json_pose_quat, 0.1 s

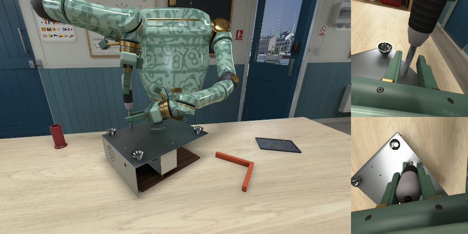R 393 -211 255, 4 -20 -98, -100 -9 -2, 31. L 395 -207 151, -19 -95 -25, -98 20 0, 28. Base. Camera 980 -120 364, -93 13 -35, 14 99 -1
{"right": {"position": [0.393, -0.211, 0.255], "rotation": [0.060, 0.735, -0.671, 0.080], "gripper": 0.031}, "left": {"position": [0.395, -0.207, 0.151], "rotation": [0.473, 0.501, -0.611, 0.389], "gripper": 0.028}, "base": [0.000, 0.000, 0.000]}

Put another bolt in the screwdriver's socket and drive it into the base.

{"right": {"position": [0.395, -0.211, 0.254], "rotation": [0.065, 0.736, -0.670, 0.070], "gripper": 0.021}, "left": {"position": [0.395, -0.207, 0.150]}}
